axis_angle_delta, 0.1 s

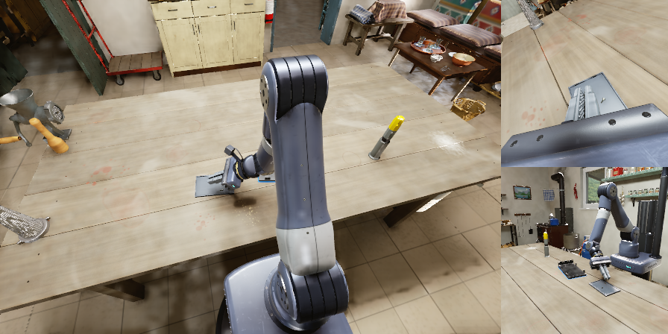R 479 159 59, 29 80 -53, 94 -34 1, 6. Base. Camera 14 134 689, 60 -16 -78, -25 -97 0

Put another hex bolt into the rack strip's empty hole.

position: 0.4 -3.4 1.7; rotation: -0.94 0.35 0.04 5.2; gripper: 0.0
base: 0.0 0.0 0.0
